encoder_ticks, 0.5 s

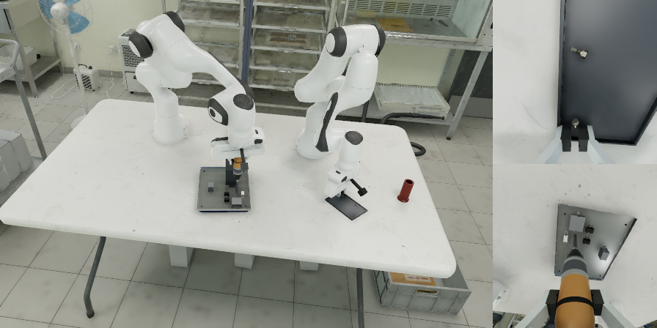R joints 0 28 48 108 -18 64 -144, 489 48 212, -17 -6 -98, 33 -94 0, 35. L joints -22 18 -2 163 -18 -1 -137, 375 473 16, -1 0 -100, 76 -65 -1, 8. Camera 1648 196 1075, -80 -8 -60, -13 99 4
2043,2371,2594,3271,1841,2772,407,35,1794,2254,2026,3904,1846,2033,495,8

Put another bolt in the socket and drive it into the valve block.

2042,2370,2595,3270,1841,2774,407,0,1794,2254,2026,3904,1846,2033,495,0
